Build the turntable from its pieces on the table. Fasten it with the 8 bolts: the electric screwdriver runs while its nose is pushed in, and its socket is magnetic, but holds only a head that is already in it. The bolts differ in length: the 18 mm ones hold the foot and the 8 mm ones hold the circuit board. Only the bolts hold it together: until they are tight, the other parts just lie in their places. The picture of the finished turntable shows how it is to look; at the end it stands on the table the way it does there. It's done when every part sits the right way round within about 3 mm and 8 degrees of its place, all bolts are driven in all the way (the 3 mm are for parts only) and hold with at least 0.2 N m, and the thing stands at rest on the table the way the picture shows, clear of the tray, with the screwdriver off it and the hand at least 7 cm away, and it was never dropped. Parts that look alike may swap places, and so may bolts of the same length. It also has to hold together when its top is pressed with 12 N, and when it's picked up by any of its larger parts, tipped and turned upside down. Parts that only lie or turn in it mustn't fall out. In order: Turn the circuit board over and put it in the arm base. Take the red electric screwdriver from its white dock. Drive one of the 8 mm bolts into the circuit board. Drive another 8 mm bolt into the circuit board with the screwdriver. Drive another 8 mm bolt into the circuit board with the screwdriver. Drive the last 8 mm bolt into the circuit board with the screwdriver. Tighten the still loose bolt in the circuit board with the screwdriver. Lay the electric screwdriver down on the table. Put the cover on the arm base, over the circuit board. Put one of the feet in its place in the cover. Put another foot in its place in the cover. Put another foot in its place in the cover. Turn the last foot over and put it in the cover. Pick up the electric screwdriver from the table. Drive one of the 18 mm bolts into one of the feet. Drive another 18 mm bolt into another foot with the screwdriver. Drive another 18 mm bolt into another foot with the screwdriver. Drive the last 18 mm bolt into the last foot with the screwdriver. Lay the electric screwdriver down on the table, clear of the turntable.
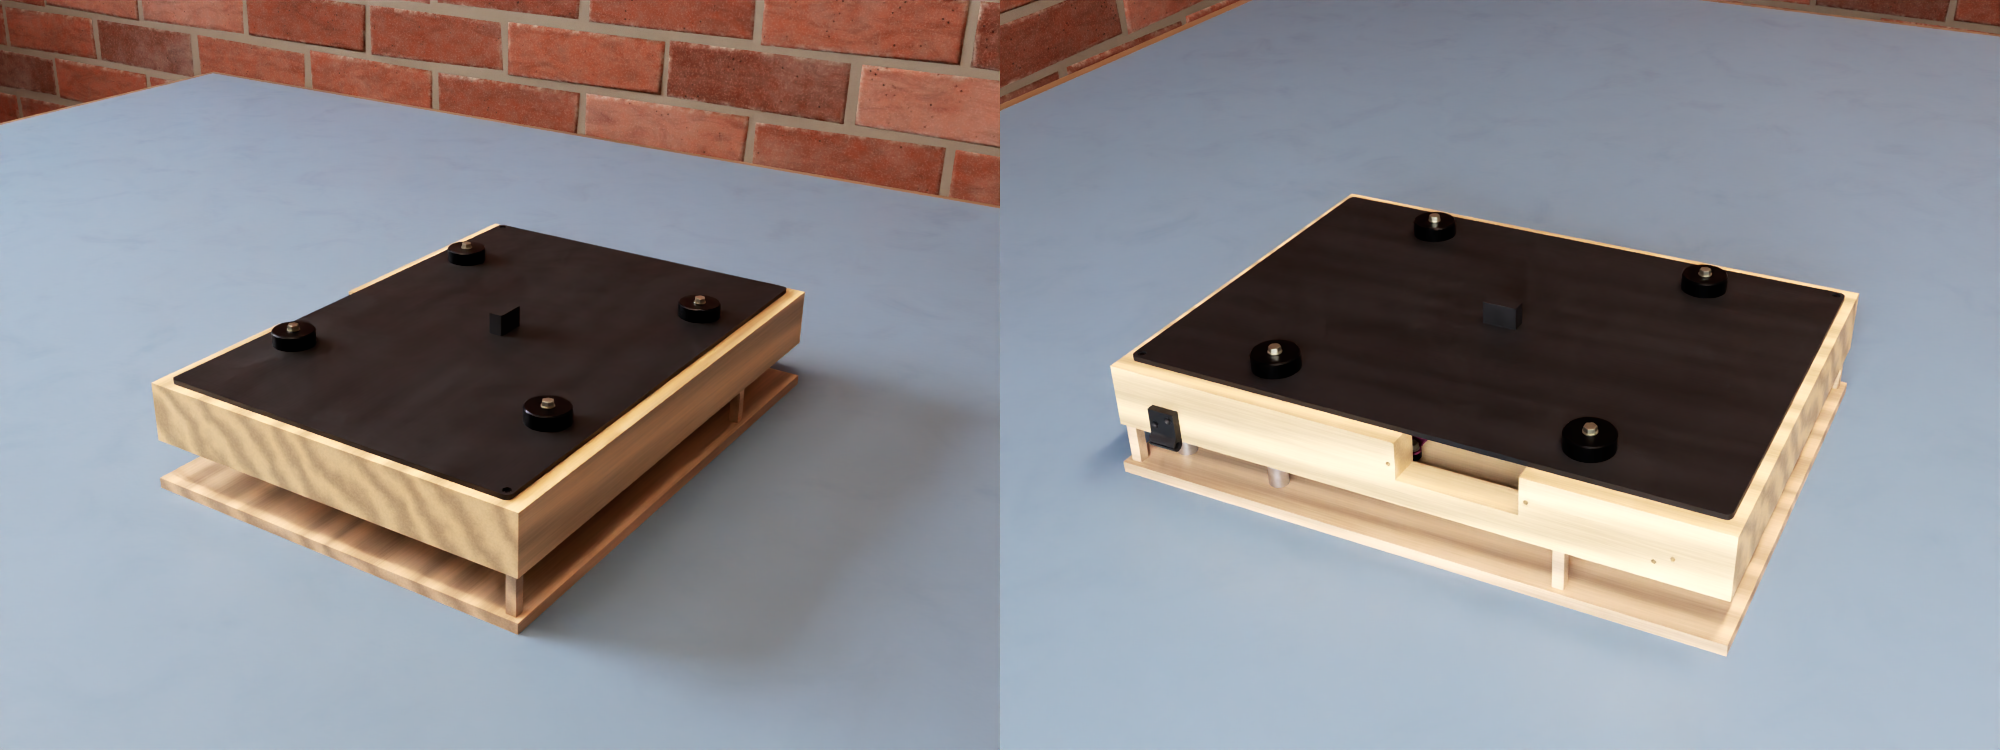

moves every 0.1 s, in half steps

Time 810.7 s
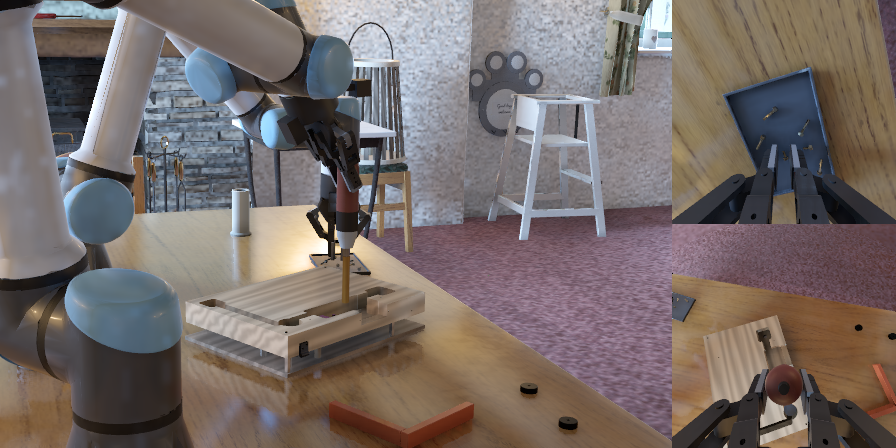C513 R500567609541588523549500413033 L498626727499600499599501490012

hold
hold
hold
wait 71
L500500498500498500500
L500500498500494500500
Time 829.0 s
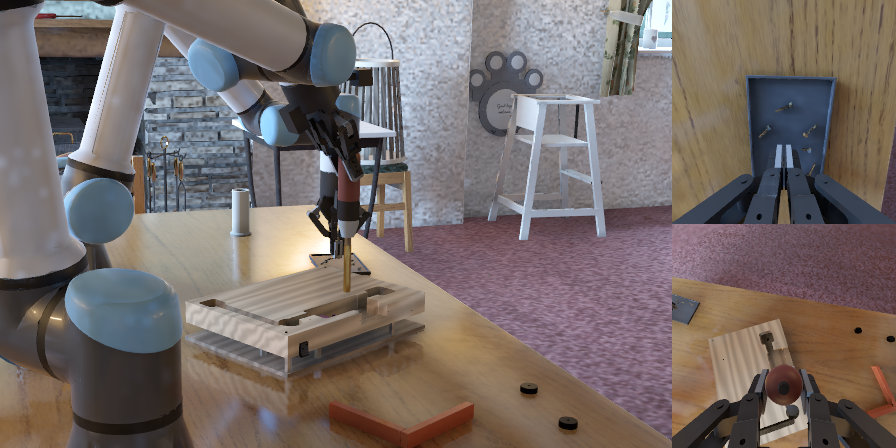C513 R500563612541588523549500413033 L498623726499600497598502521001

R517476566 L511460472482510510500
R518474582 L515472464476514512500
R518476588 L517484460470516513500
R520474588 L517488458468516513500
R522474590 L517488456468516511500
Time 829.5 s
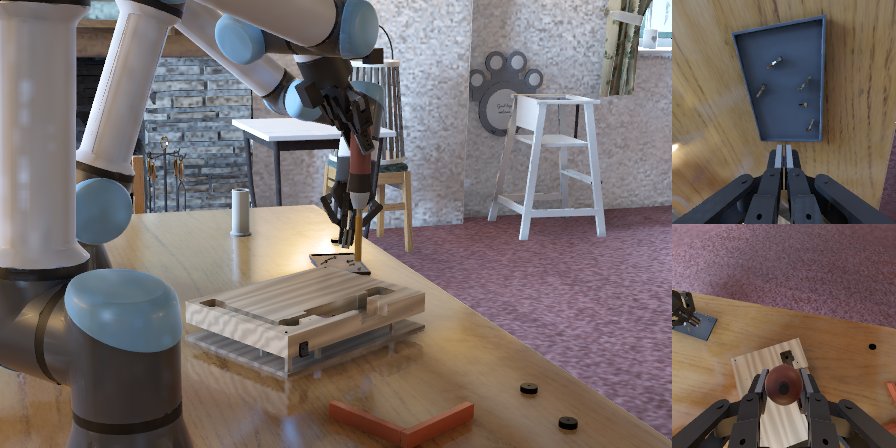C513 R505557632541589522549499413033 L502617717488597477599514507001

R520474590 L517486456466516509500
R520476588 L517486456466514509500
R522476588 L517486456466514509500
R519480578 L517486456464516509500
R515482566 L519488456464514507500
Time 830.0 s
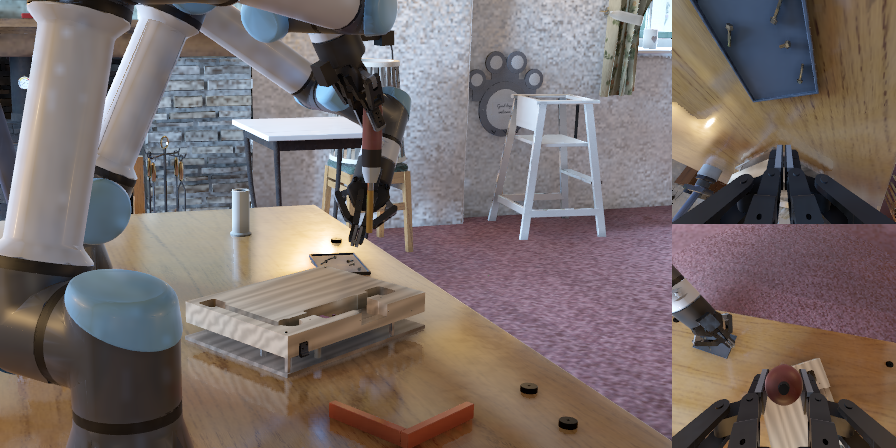C513 R511551658541589522549500413033 L507613704474582450597522486001

R513484550 L519488456464514507500
R509490532 L519488456464514505500
R506494518 L519486458464512505500
R502496506502500500500 L517486458464510505500
L517486456462510503500
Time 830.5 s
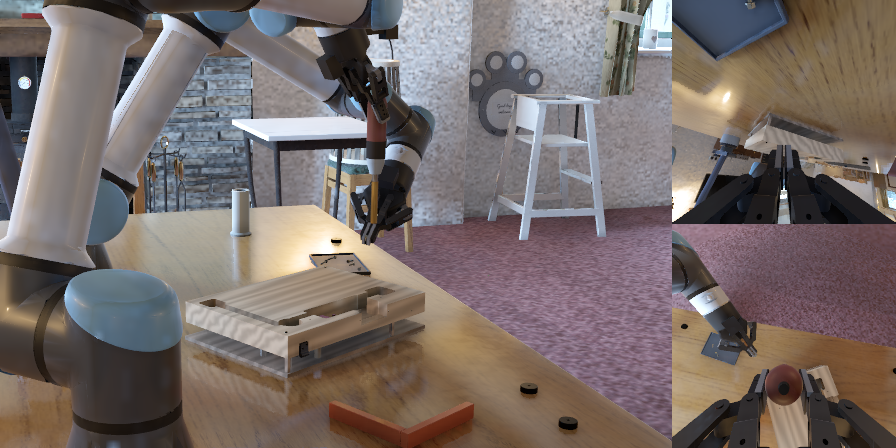C513 R512549664541588523549500413033 L512609692464562430593518468001

L517488456462510503500
L519488456462508503500
L517486456462508503500
L513488452462508501500
L509492444462506501500
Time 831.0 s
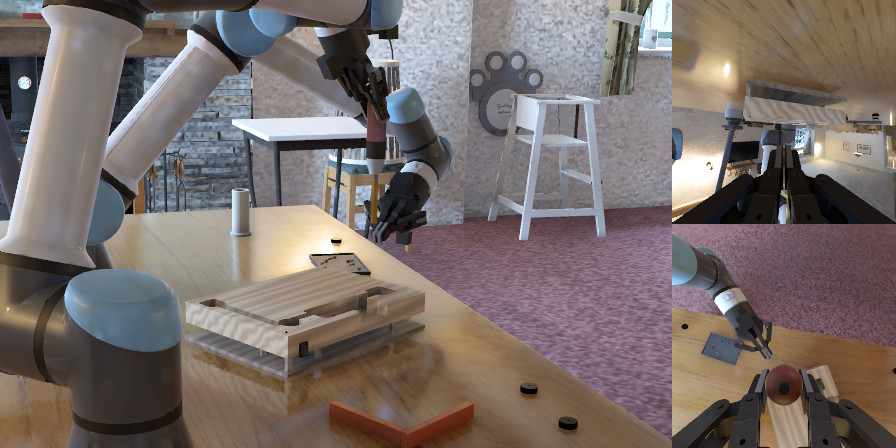C513 R512549664541588523549500413033 L516605679458535416590506457001

L501498442470504501500
L491504444480502502500
L485506454490500502500
L487506470
L492502482
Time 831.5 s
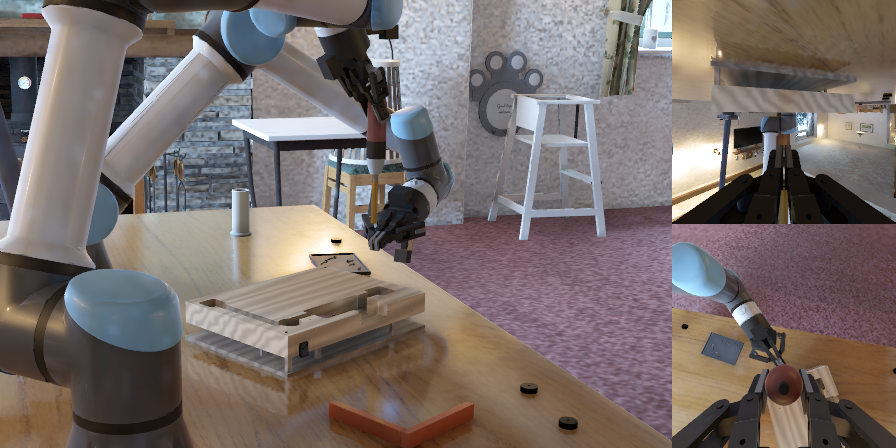C513 R512549664541588523549501413033 L514606667456524413589501455001

hold
hold
hold
hold
hold
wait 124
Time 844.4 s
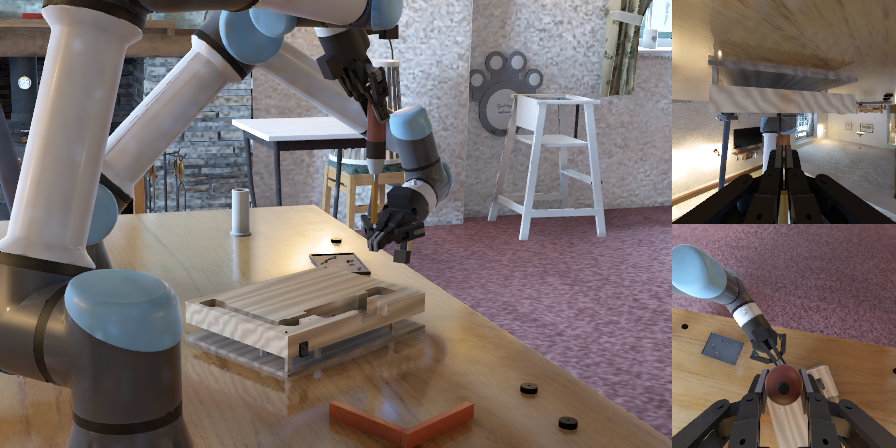C513 R512549664541588523549501413033 L514606667456524413589501455001

R498502500
R498512498
R498522496
R498524496
R500520500
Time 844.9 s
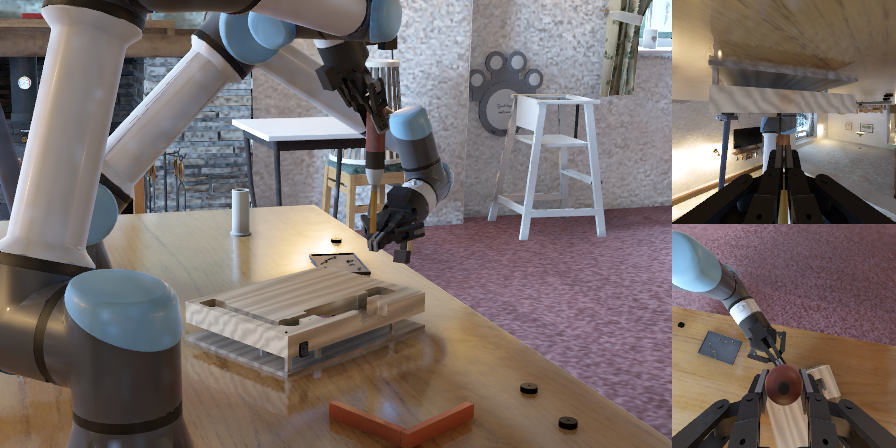C513 R512554664541588523549501413033 L514606667456524413589501455001

R504514500
R504508502
R498502504
R494500502
R494500498
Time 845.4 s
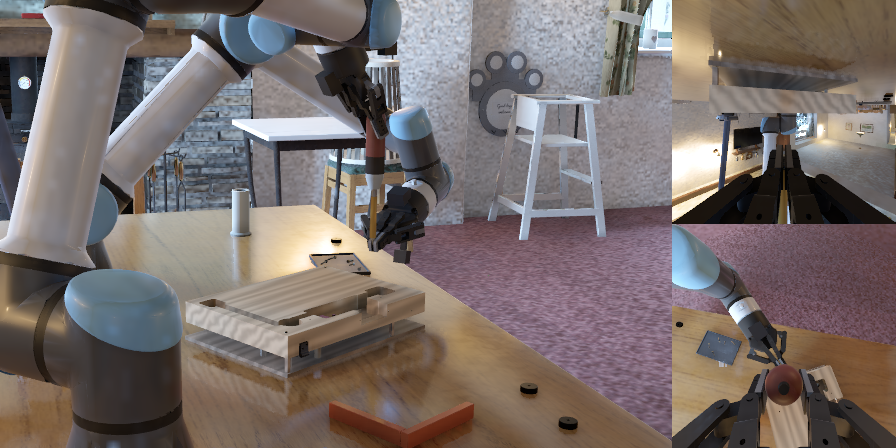C513 R512555664541588523549501413033 L514606667456524413589501455001

R496500494
R500500494
R504500496 L500498500498500500500
R506500500
R504500504
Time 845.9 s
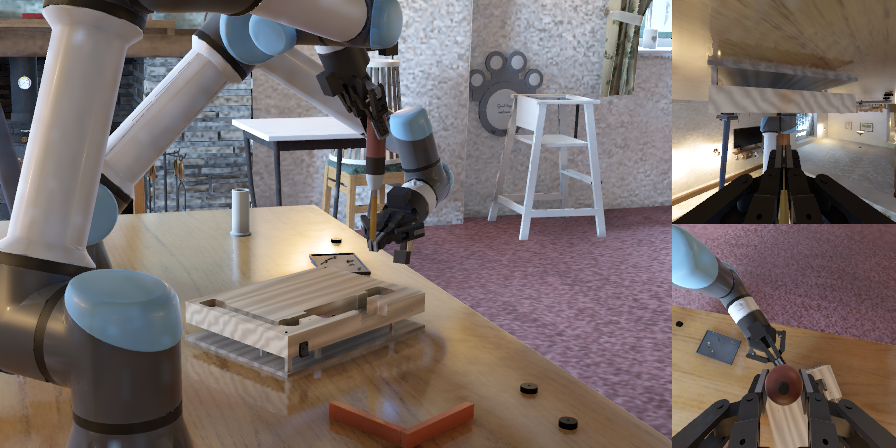C513 R512555664540589523549501413033 L514606667456523413589501455001

R500500504
R496500504 L500500500
R494500500
R496500496
R500500496
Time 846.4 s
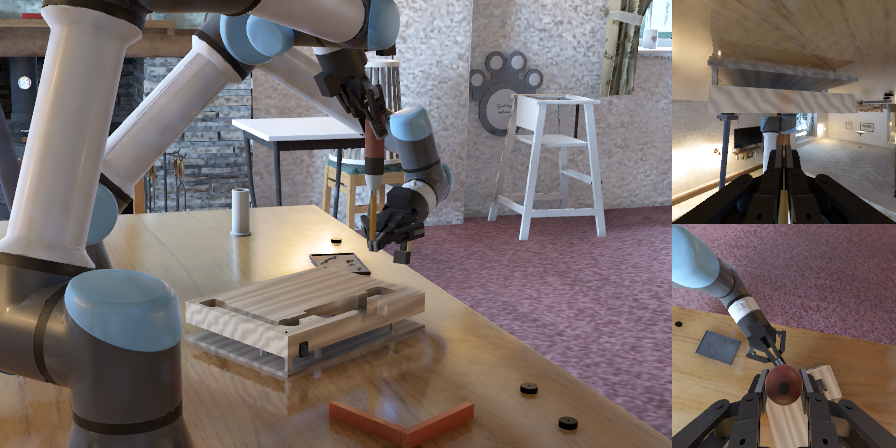C513 R512556664541588523549500413033 L514606667456523413589501455001

R504500498
R504500500
R502500502
R498500504
hold
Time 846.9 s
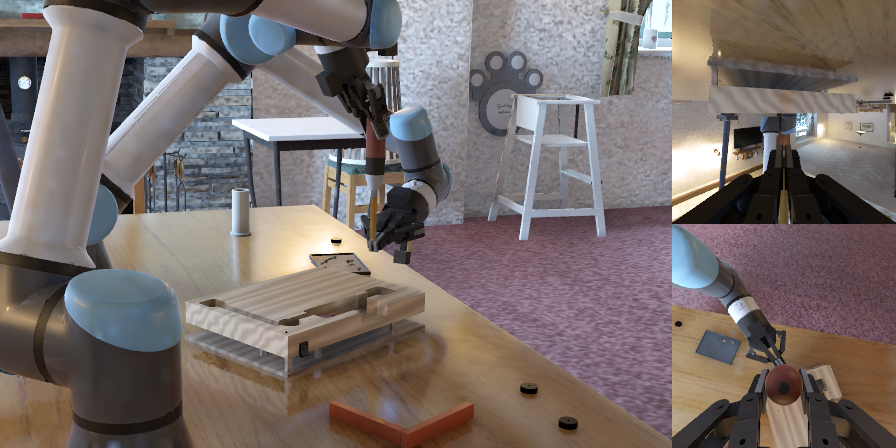C513 R512556664541588523549500413033 L514606667456523413589501455001

R498500500
hold
hold
hold
hold
hold
R500500500
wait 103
R500500500500492500500
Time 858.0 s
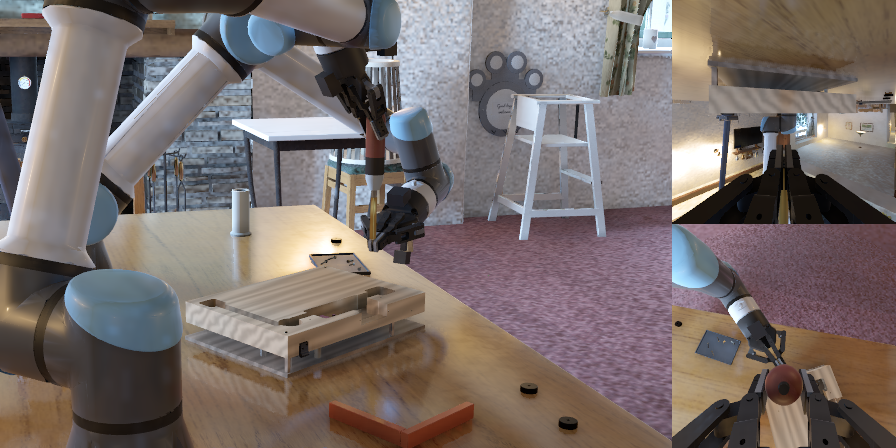C513 R512556664541588523549500413033 L514606667456523413589501455001

R500500500500476500500
R500500498500464500500
R502500498500462500500
R502498500500462502500
R500498500500462500500
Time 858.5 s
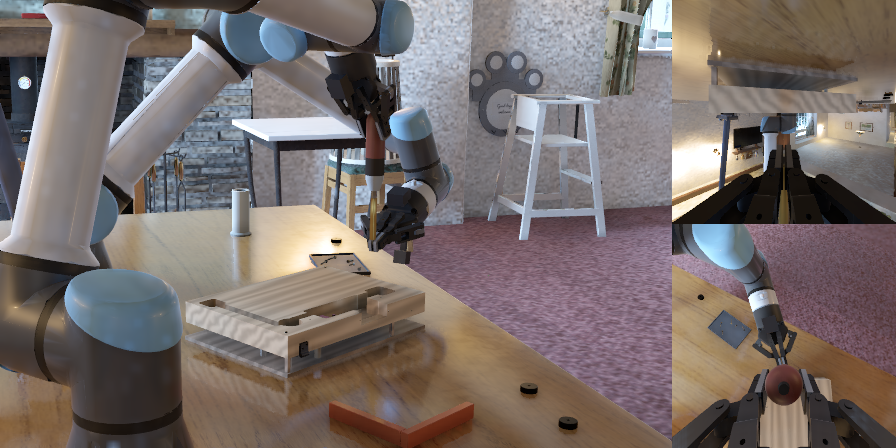C513 R512556664531588535575500434033 L514606667456523413590501455001

R500496500500462500500
R500496500500462500500
R502498498500462500500
R500498498500462500500
R502498500500464500500
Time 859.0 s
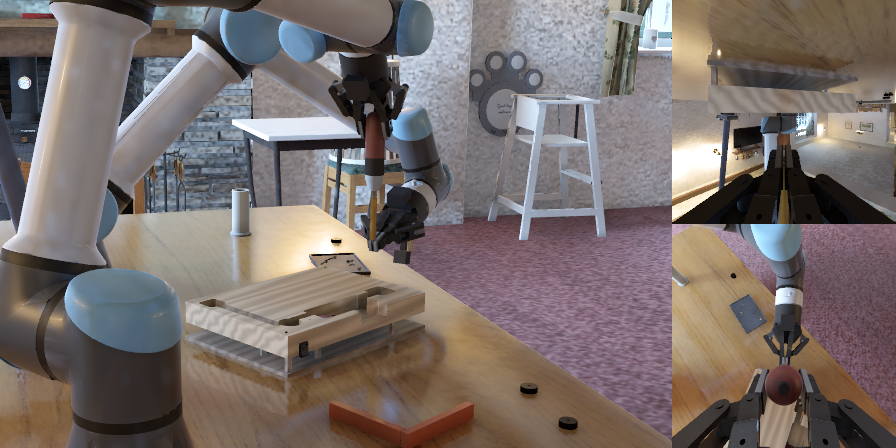C513 R512556664518588543592500462033 L514606667456523413589501455001

R500498500500464500500
R502498500500462500500
R502498498500462500500
R500498500500462500500
R500498500500462500500
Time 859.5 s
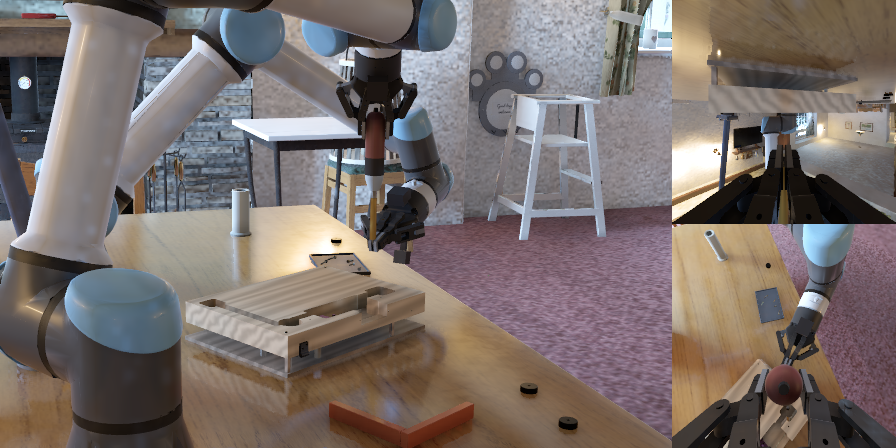C513 R512556664500588547600500500033 L514606667456523413589501455001

R500498500500462500500
R502498498500462500500
R502498498500470500500
hold
R500500500
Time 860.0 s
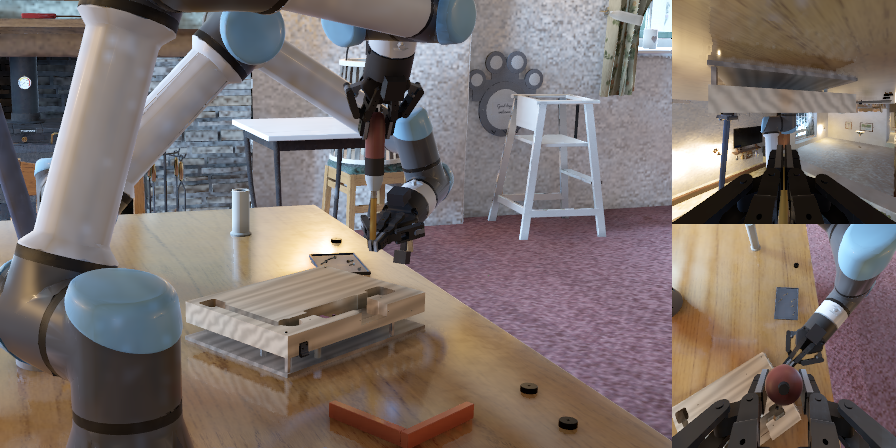C513 R512556664489588545597500525033 L514606667456523413589501455002

hold
hold
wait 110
L500500500500500500514
L500500500500500500505
hold
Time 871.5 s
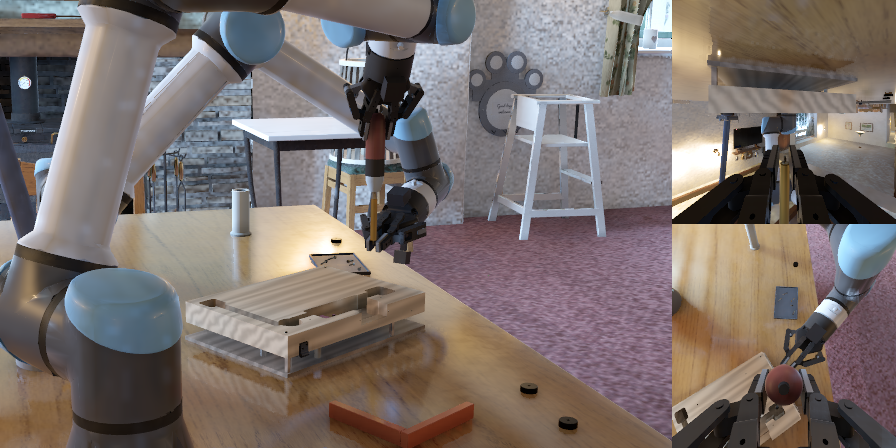C513 R512556664488588545597500524033 L514606667456523413590501455010

hold
hold
hold
hold
hold
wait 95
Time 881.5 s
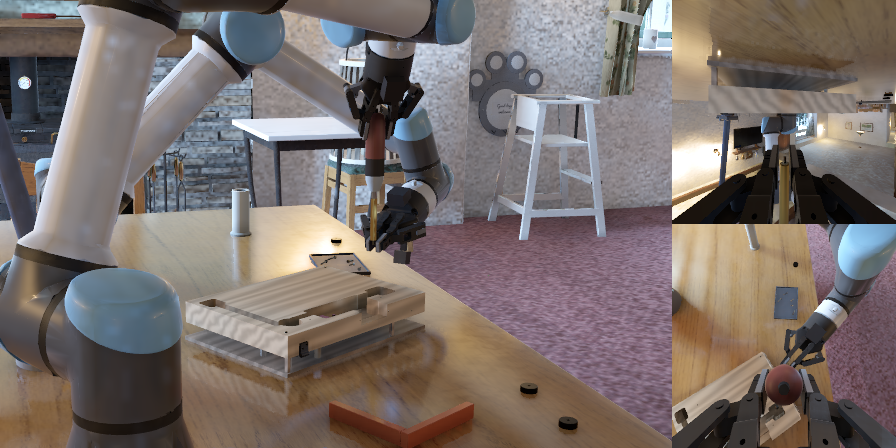C513 R513556664489589545597500524033 L514606667456523413589501455011

hold
hold
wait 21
R500496498 L500500502
R498488498 L506498510
R498478494 L512494522
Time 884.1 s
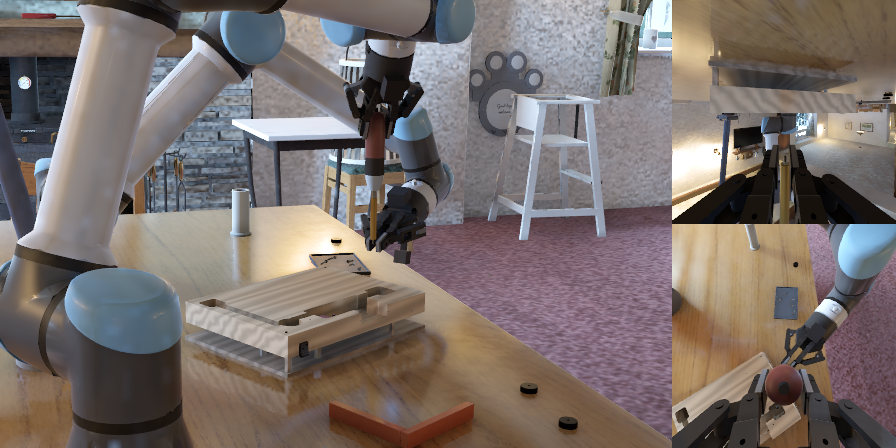C513 R512555663489589545597500524033 L514606668456523413589501455011

R490484474 L513492538504500496500
R483500450 L513494550510500494500
R475510430 L507498552516500490500
R471514419 L497504548520502486500
R468512413 L491506548526502482500
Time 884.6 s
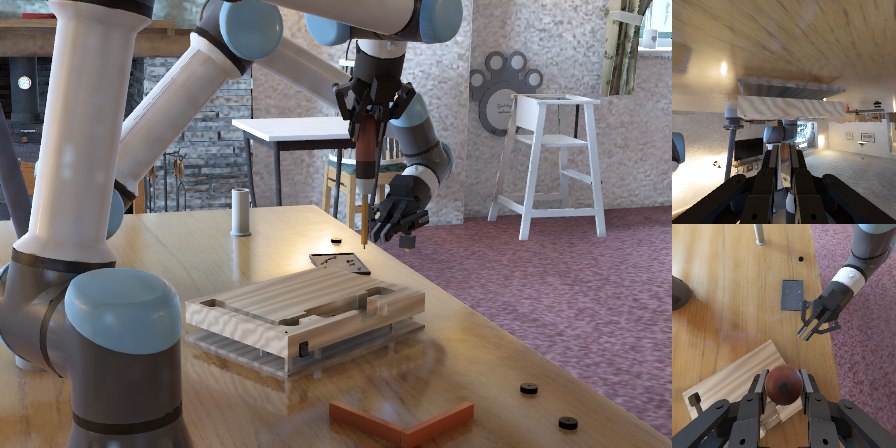C513 R507556649489588546597499524033 L516605680458536417589499455011

R468514411 L489508552530502481500
R468512411 L489510554532502481500
R468514411 L489512556534502481500
R468514413 L487512556534502479500
R470514417498500502500 L487510556534504479500
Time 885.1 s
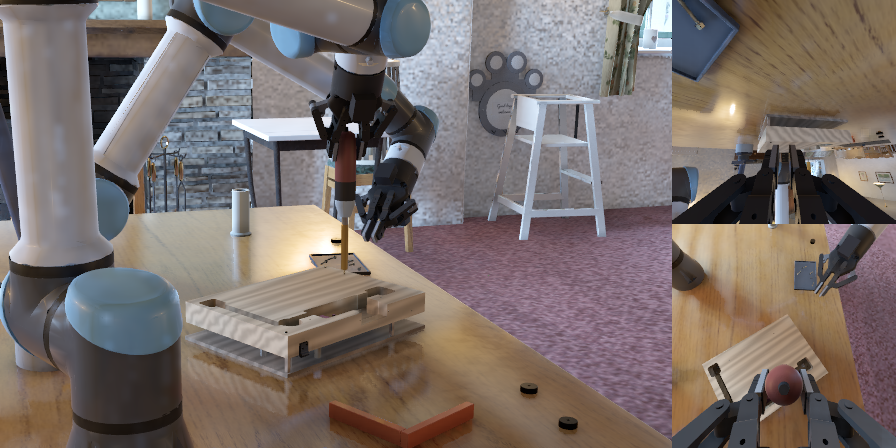C513 R499560625489588546597499524033 L513608695466565432588497453011

R475518436 L487510556534504481500
R483524456 L489508556534504481500
R492526476 L487508556532504481500
R498522490 L487508556534504481500
R500514498 L487510556534504481500
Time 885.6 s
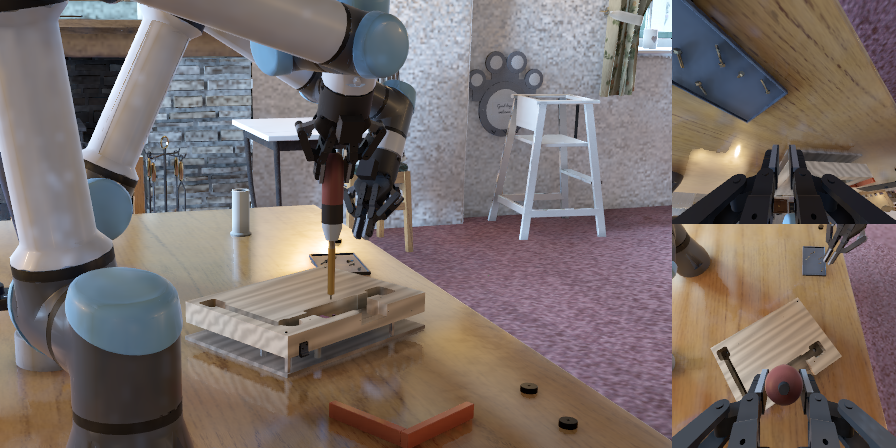C513 R495566614489588545597500524033 L510610709476585453586496449011

L489508556534504481500
L489508556534504481500
L487510556534504481500
L487518554534504483500
L489526550532504485500
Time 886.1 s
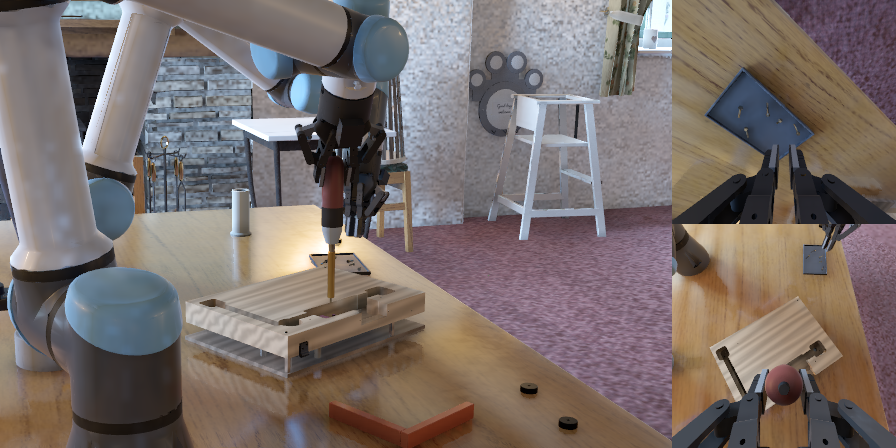C513 R495567614488588545597500524033 L506614726492599485583498445011

L491540538526502486500
L496550526518502490500
L498546512
L498534502
L500518500
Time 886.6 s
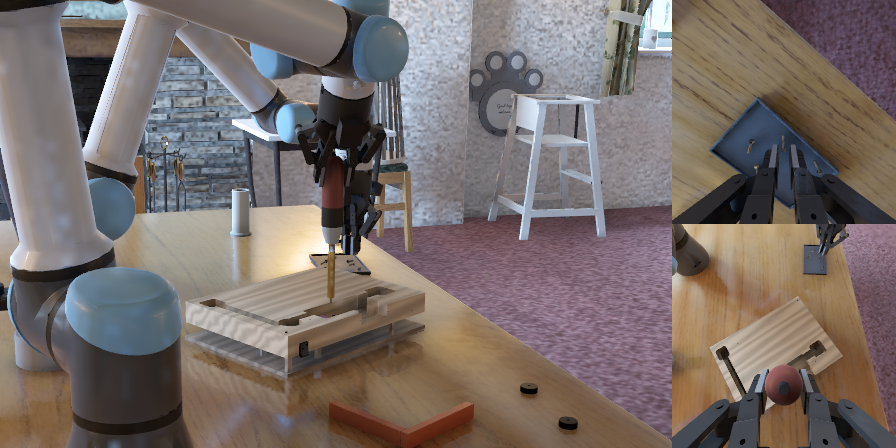C513 R495567614489588545597500524033 L505625733499600498582500443011

hold
hold
hold
hold
hold
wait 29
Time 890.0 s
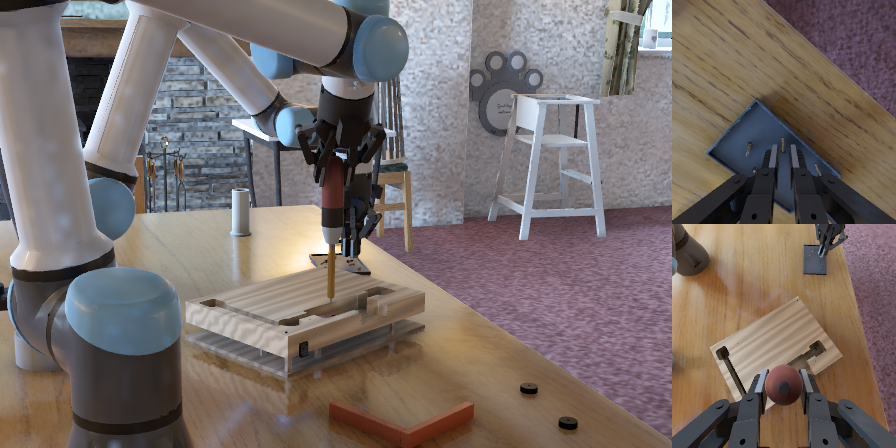C513 R495567614489588545597500524033 L505626732499600499582500443011

hold
hold
hold
hold
hold
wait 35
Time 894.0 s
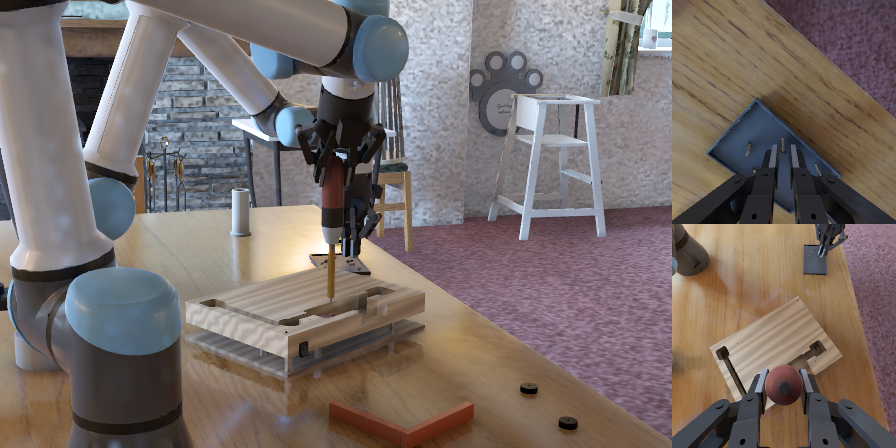C513 R495567614489588545597500524033 L505626732499600499582500443011

hold
hold
hold
hold
hold
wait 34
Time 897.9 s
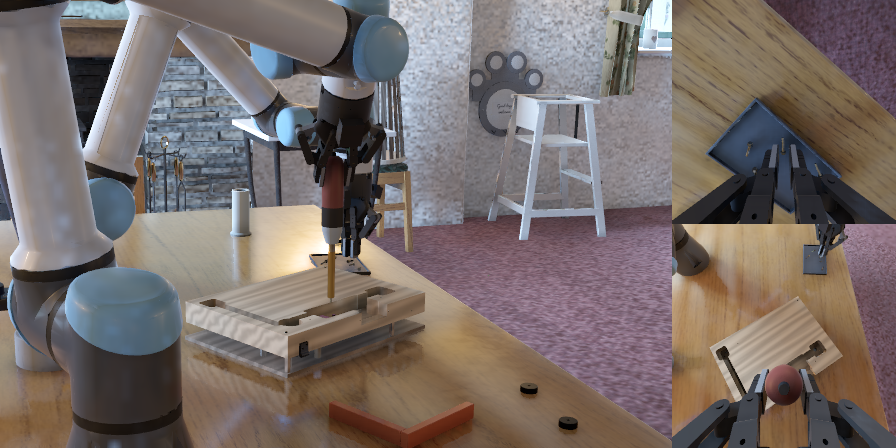C513 R495567614489588545597500524033 L505626732499600499582500443011

hold
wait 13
R500500498
R500504500
R498508500
R498508500
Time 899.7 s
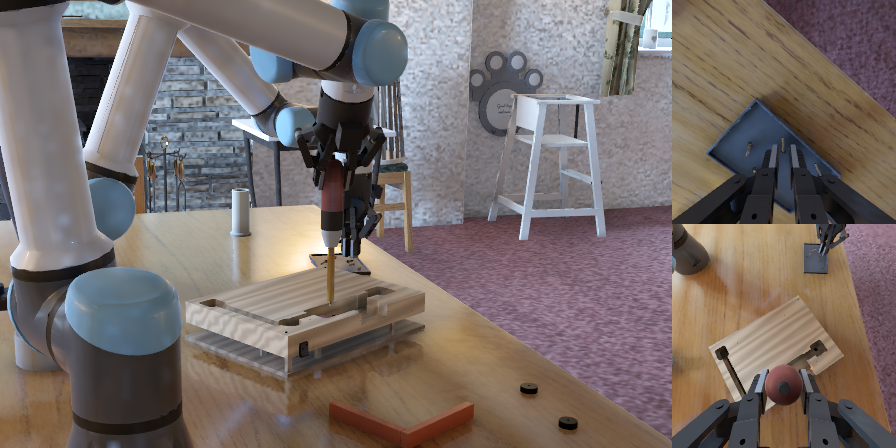C513 R494569614489588545597500524033 L505626732499600499582500443011

R500506500
R500508500
R500508500
R500506500
R500506500
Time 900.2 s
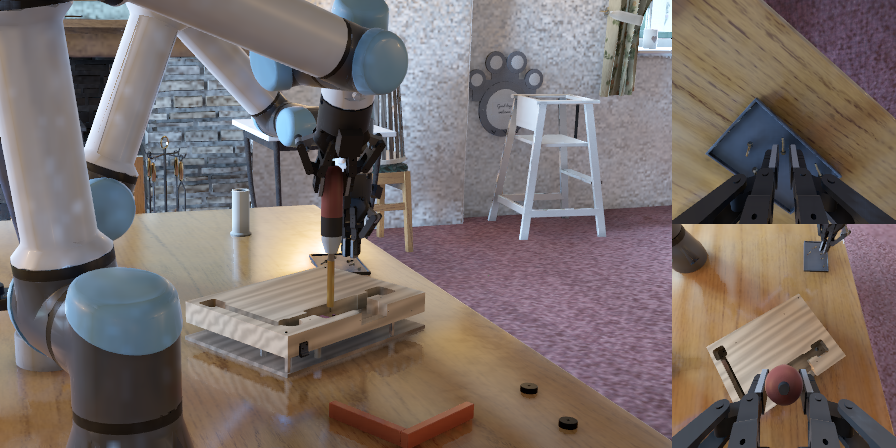C513 R494571614489588545597500524033 L505626732499600499582500443011

R500508500
R500508500
R500506500
R502504500
R502502500
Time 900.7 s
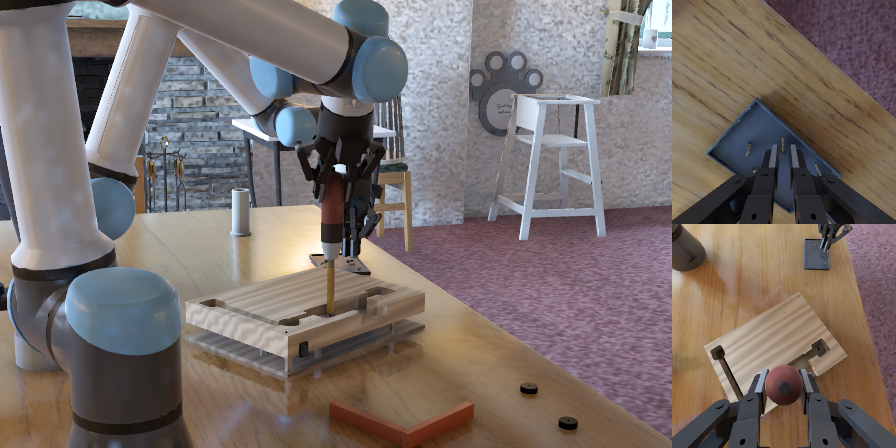C513 R495573614489588545597500524033 L505626732499600499582500443011

R500502500
R500502500
R500504498
R500504498
hold
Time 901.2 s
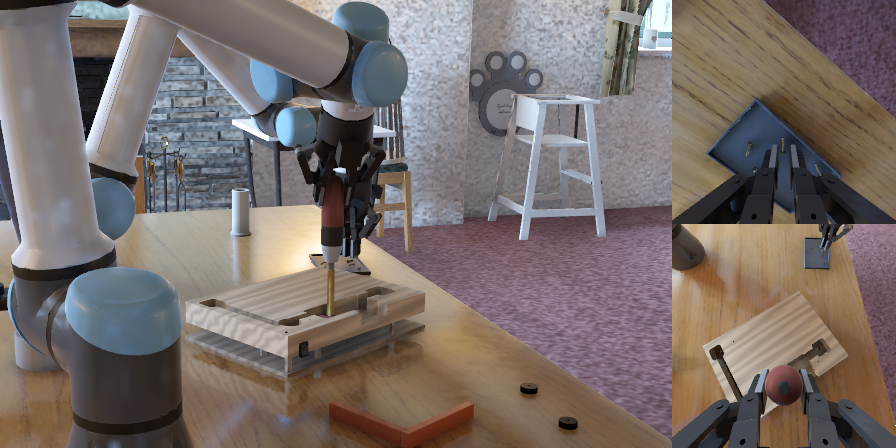C513 R495574614488588545597500524033 L505626732499600499582500443011

hold
hold
hold
hold
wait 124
R500502500
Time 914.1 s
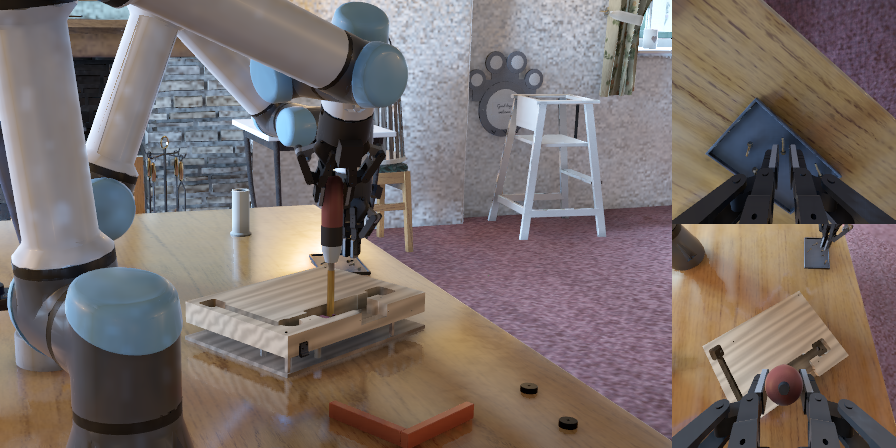C513 R495574614489588545597500524033 L505626732499600499582500443011

R500506500
R500510500
hold
hold
R500508500
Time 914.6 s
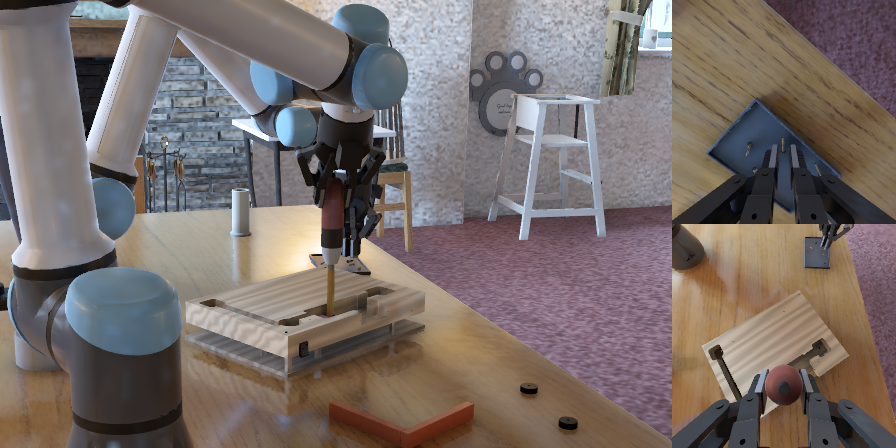C513 R495575614488588545597500524033 L505626732499600499582500443011

hold
hold
hold
R500508500
R500508500
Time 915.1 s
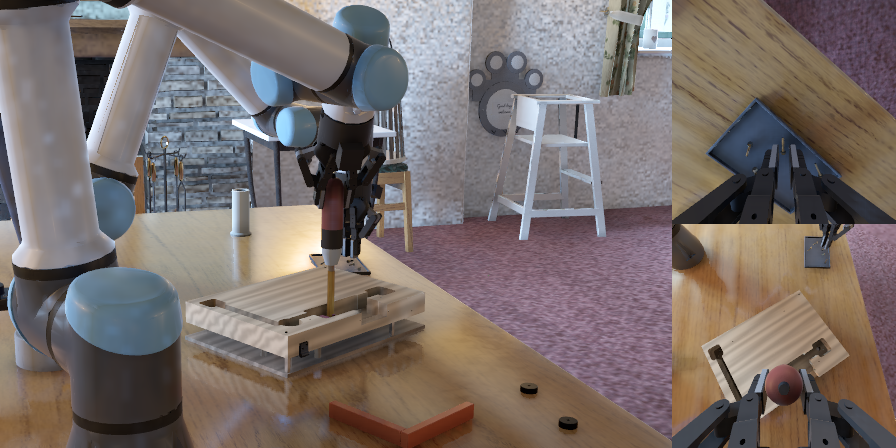C513 R495575614488588545597500524033 L505626732499600499582500443011

hold
R500508500
hold
hold
R500508500
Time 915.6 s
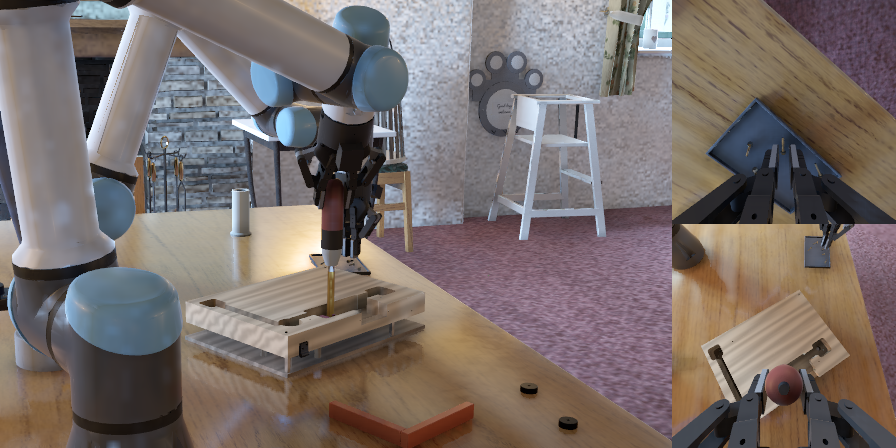C513 R495576614488588545597500524033 L505626732499600499582500443011

hold
R500508500
hold
hold
R500508500
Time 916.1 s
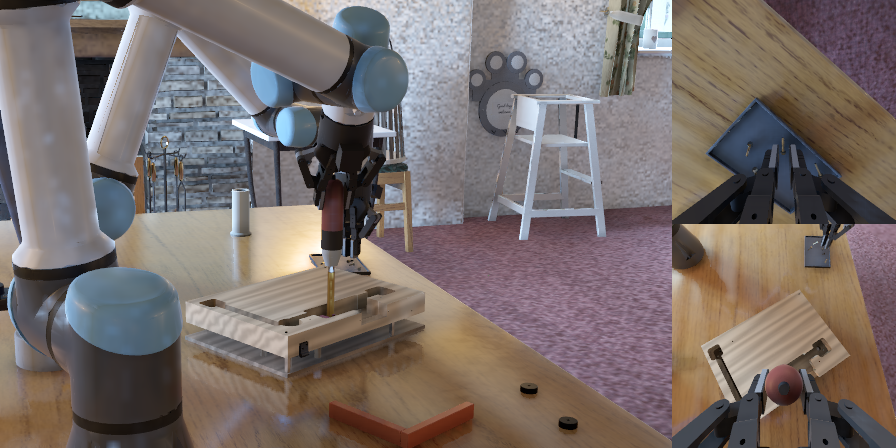C513 R495576614488588545597500524033 L505626732499600499582500443011

hold
R500508500
hold
hold
R498508500
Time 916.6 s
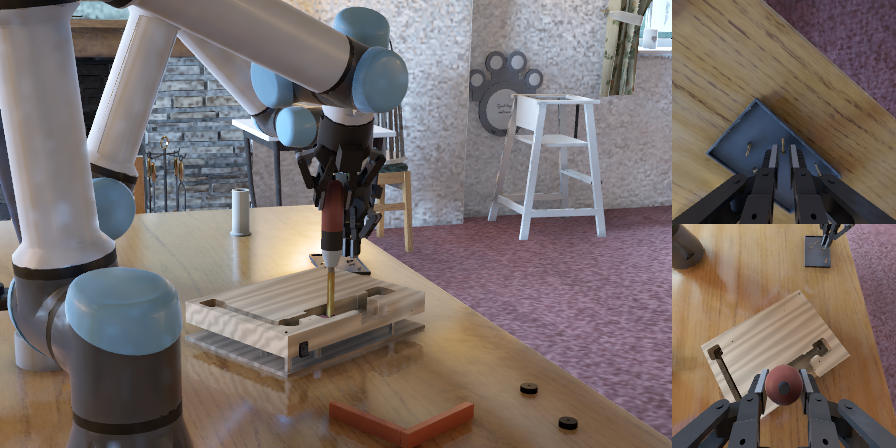C513 R495576614488588545597500524033 L505626732499600499582500443011

hold
hold
R500508500
hold
R500510500
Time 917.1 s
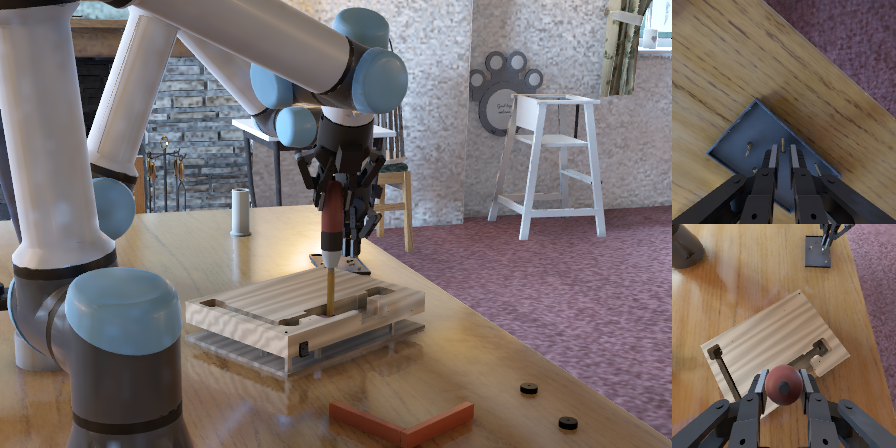C513 R495576614488588545597500524033 L505626732499600499582500443011

R500508500500500500500
hold
hold
hold
hold
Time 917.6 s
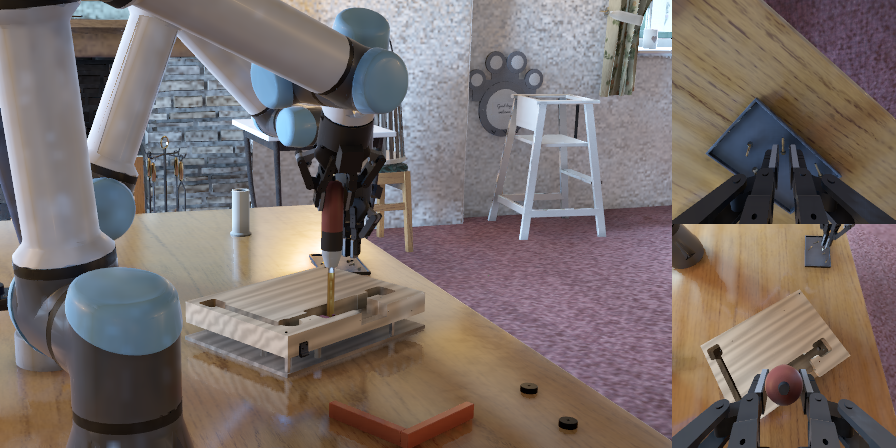C513 R495576614488588545597500524033 L505626732499600499582500443011

hold
hold
hold
hold
hold
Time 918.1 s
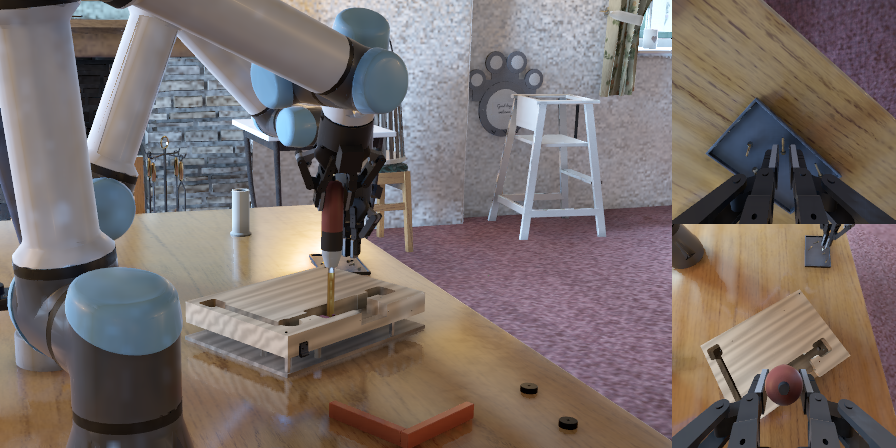C513 R495576614488588545597500524033 L505626732499600499582500443011

hold
hold
hold
hold
hold
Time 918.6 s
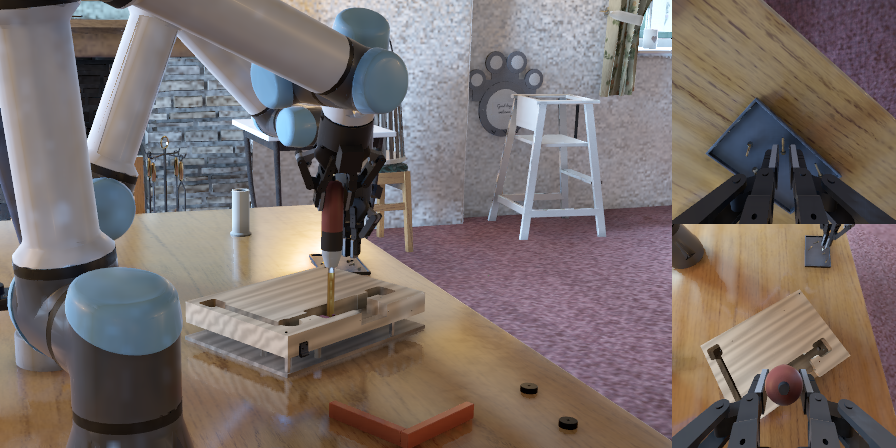C513 R495576614488588545597500524033 L505626732499600499582500443011

hold
hold
hold
hold
hold
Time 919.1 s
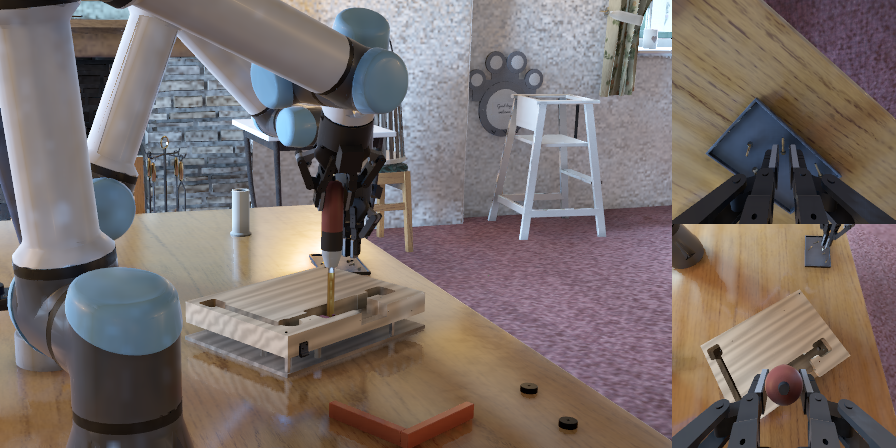C513 R495576614488588545597500524033 L505626732499600499582500443011

hold
hold
hold
hold
hold
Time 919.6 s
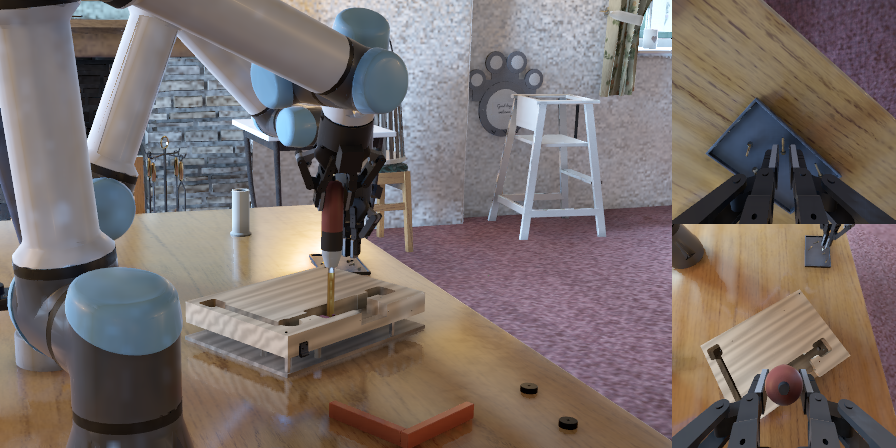C513 R495576614488588545597500524033 L505626732499600499582500443011

hold
hold
hold
hold
hold
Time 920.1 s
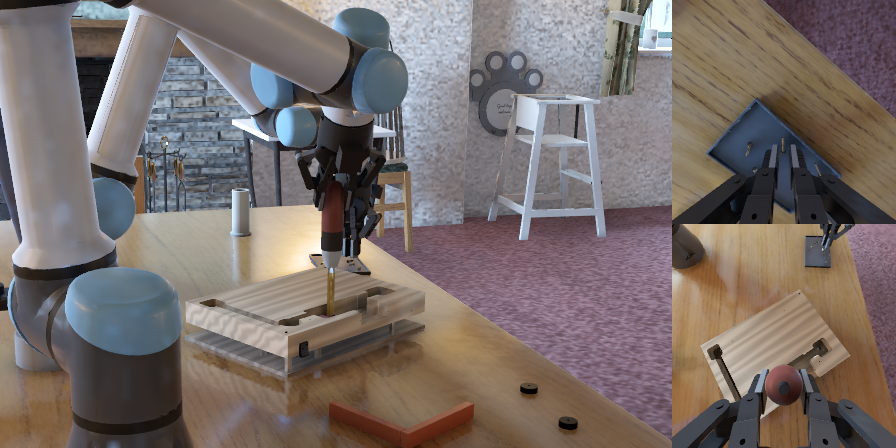C513 R495576614488588545597500524033 L505626732499600499582500443011

hold
hold
hold
hold
hold
